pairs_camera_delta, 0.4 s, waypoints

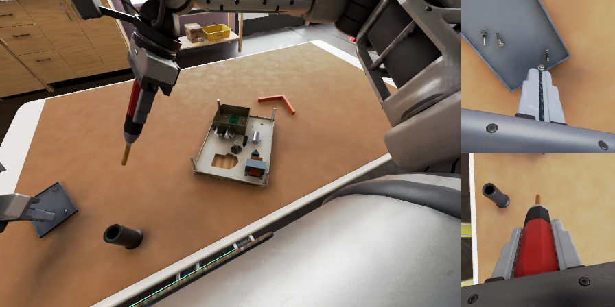R -186 -85 321, -51 71 48, -50 -70 50, 31. L -490 168 423, 4 51 86, 100 -10 1, 2. Base. Head -25 54. Camera 1247, 0 -59 -81

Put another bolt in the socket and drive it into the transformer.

R: position x=+0 y=+0 z=-1 rotation rx=+0.0 ry=-0.1 rz=+0.1 grip=-31 | L: position x=+72 y=-44 z=-4 rotation rx=+14.6 ry=+18.2 rz=+14.2 grip=-2 | base forward=+0 left=+0 turn_left=+0.0 | head pan=+0.1 tilt=+0.0
